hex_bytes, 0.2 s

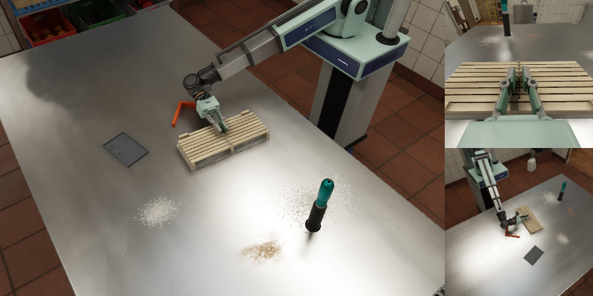R -3 924 907, 47 15 -87, -88 -3 -48, 13. Base. Camera 987, 0 75 66, 100 0 0

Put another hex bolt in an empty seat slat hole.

8488017F5800800800DC9800800800
